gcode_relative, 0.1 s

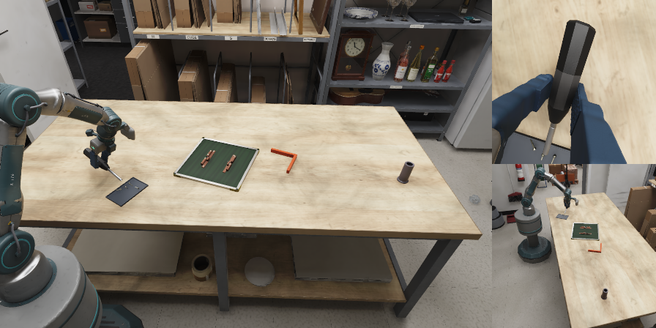R 563 -60 74, 10 38 -92, 88 -47 -10, 32. Base. Camera -473 -708 926, 77 2 -63, 3 -100 1

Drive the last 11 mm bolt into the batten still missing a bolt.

G91 G1 X-0.8 Y-0.6 Z-3.7 A0.0 B-0.1 C-0.2 S0.6
